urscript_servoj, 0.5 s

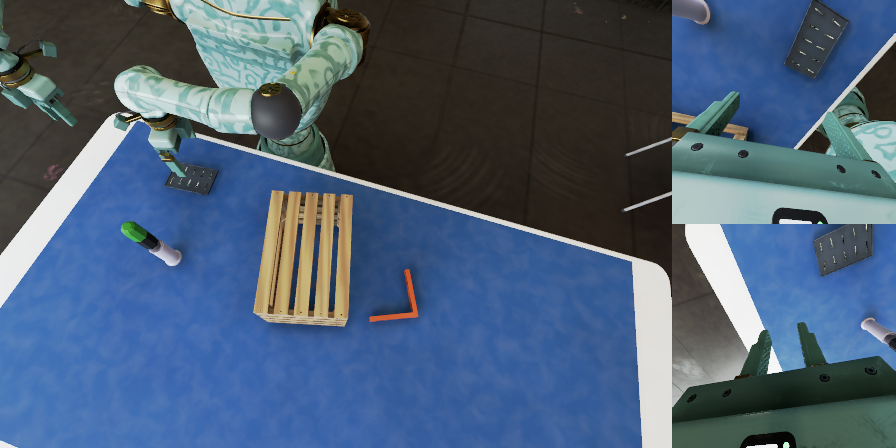R joints 137 65 -119 109 141 -110 76, 449 -350 287, 0 0 -100, 1 100 0, 35. L joints 113 1 -98 96 -107 97 -6, 400 -68 223, 0 0 -100, -94 -34 0, 109. Torso joints 285. Base. Camera 728 455 910, -38 -13 -92, -36 93 2
servoj([2.3896, 1.1371, -2.0791, 1.9056, 2.4635, -1.9150, 1.3250]) # right
rq_move(174) # right
servoj([1.9643, 0.0217, -1.7109, 1.6766, -1.8733, 1.6967, -0.1132]) # left
rq_move(2) # left
set_torso([0.285])
set_base([0.000, 0.000, 0.0000])

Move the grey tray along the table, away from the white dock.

servoj([2.3912, 1.1335, -2.0798, 1.9083, 2.4627, -1.9155, 1.3316]) # right
servoj([1.9645, 0.0258, -1.7104, 1.6815, -1.8741, 1.6957, -0.1116]) # left
set_base([0.000, -0.015, -0.1988])
